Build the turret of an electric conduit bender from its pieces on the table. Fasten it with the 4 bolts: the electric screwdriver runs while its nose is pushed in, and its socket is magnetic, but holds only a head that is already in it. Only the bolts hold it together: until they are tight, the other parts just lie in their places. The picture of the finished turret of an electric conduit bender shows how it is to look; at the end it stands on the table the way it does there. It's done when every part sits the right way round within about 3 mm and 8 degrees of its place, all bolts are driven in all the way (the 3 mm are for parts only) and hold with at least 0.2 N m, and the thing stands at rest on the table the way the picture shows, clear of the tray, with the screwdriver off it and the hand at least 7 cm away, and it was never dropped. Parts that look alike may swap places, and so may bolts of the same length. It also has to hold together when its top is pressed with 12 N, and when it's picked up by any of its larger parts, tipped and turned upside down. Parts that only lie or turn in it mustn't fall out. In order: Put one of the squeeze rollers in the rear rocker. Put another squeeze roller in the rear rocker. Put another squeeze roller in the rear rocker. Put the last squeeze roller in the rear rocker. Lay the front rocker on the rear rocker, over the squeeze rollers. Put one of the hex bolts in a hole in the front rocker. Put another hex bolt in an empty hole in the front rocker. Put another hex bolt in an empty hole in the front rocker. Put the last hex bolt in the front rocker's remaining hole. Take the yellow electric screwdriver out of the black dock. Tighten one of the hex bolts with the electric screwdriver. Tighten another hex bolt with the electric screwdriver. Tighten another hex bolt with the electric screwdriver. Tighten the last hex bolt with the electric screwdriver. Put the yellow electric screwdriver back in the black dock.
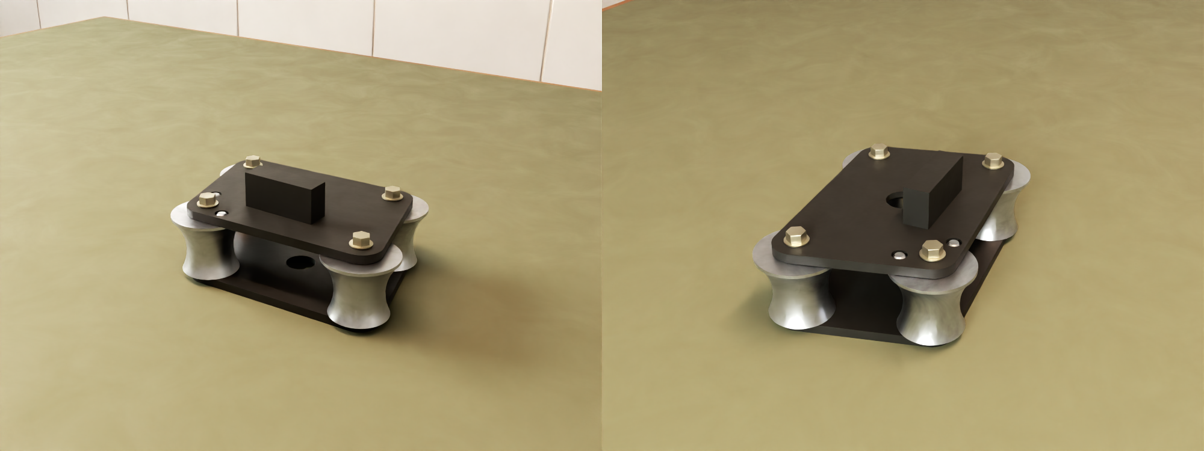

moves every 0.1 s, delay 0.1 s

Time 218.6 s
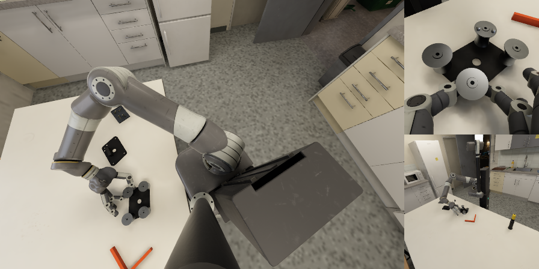C568 R411689245556571457445493417022t500476675i530595676m500521677r470594676e440582319 E470568

hold
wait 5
R500500500t500510497m500485495
Rt500499500m500499500
R500500500500500499500t500499500m500501500
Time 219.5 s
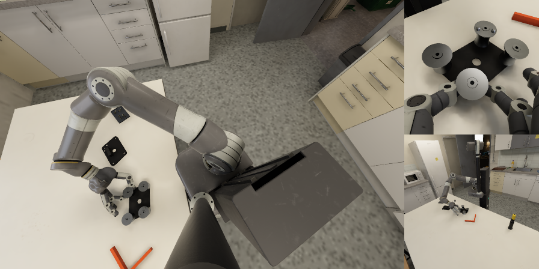C568 R411689245556571457445493417023t500475675i530595676m500521677r470594676e439582318 E470568

Rt500497500m500502500
R500500500t500497499m500503499
Rt500497500i500502499m500503500r500502499
Rm500503500
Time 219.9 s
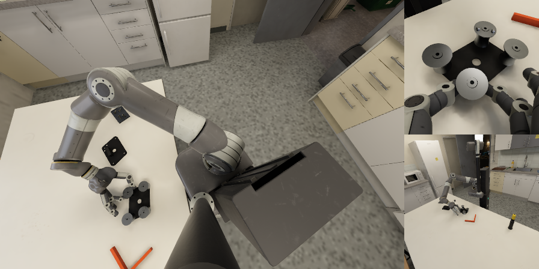C568 R411689245556570457445493417029t500472675i530595676m500524677r470594676e439582318 E470568

Rt500499500r500503499
Rt500492500i500512494m500509500r500512494
R500498500t500489500i500516491m500512500r500518490
Ri500521487r500520487
Ri500517488r500517488
